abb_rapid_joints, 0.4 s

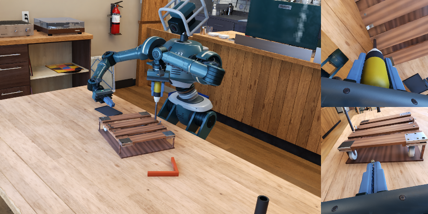R joints 52 61 -77 99 -27 49 -99, 420 -125 91, 1 96 -27, 100 0 1, 2. L joints 102 45 -84 125 -74 97 -56, 337 144 223, -1 0 -100, 67 -74 -1, 35. Torso joints 326. Base. Camera 1506 1363 803, -65 -66 -36, -73 68 8
T_ROB_R: MoveAbsJ [52.2,60.8,-76.8,98.7,-27.5,48.6,-99.1], vmax, fine, tool0;
T_ROB_R: g_MoveTo 1.9;
T_ROB_L: MoveAbsJ [101.7,45.2,-83.7,125.3,-74.0,97.1,-56.2], vmax, fine, tool0;
T_ROB_L: g_MoveTo 35.2;
Set_torso [326.1];
Set_base [0.0,0.0,0.0];

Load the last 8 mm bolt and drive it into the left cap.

T_ROB_R: g_MoveTo 0.0;
T_ROB_L: MoveAbsJ [101.3,45.1,-83.9,125.2,-74.5,96.9,-56.3], vmax, fine, tool0;
T_ROB_L: g_MoveTo 0.0;
Set_base [0.1,0.0,0.0];
